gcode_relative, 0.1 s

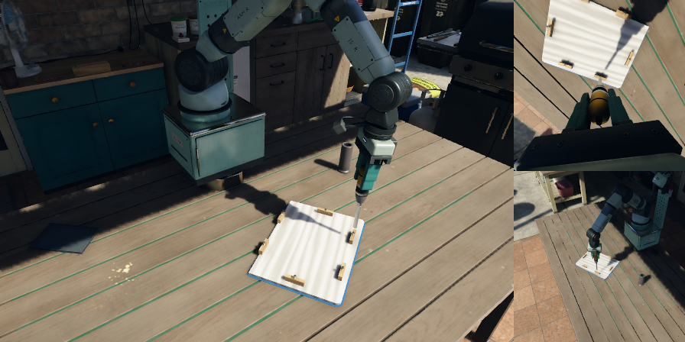R 485 141 202, -4 -7 -100, -89 46 0, 32. Camera 930 -479 697, -69 47 -55, 56 83 1

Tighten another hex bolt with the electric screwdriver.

G91 G1 X0.1 Y0.1 Z-3.7 A0.0 B0.0 C0.0 S0.6
